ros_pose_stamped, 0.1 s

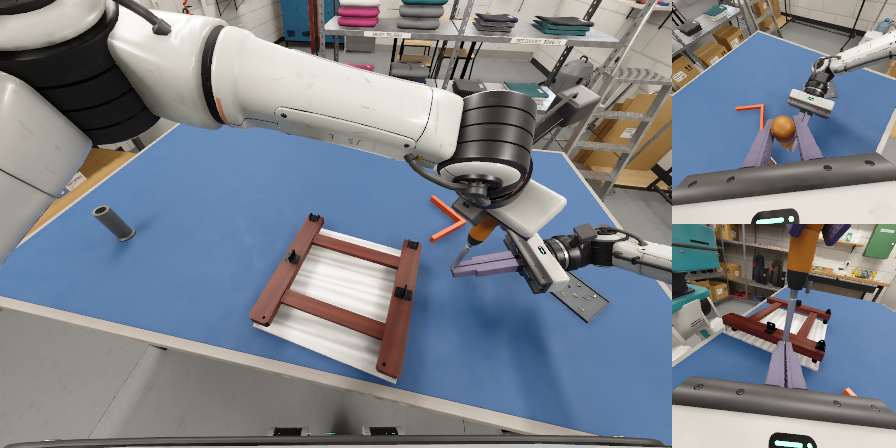R 415 -262 94, 0 95 -32, 100 0 0, 1. L 423 -267 257, 39 -57 -72, -84 -54 -2, 35. Base. Camera 148 0 547, 66 0 -75, -1 -100 0
right_pose: {position: {x: 0.4147, y: -0.2623, z: 0.0938}, orientation: {x: -0.573, y: -0.575, z: -0.414, w: 0.412}}
right_gripper: {position: 0.0015}
left_pose: {position: {x: 0.4226, y: -0.2667, z: 0.2574}, orientation: {x: 0.814, y: -0.446, z: 0.330, w: 0.170}}
left_gripper: {position: 0.0349}
base: {forward: 0.0000, left: 0.0000, turn_left: 0.000}

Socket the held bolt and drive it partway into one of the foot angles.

right_pose: {position: {x: 0.4143, y: -0.2622, z: 0.0942}, orientation: {x: -0.573, y: -0.575, z: -0.414, w: 0.412}}
right_gripper: {position: 0.0004}
left_pose: {position: {x: 0.4226, y: -0.2667, z: 0.2574}, orientation: {x: 0.814, y: -0.447, z: 0.331, w: 0.170}}
left_gripper: {position: 0.0001}
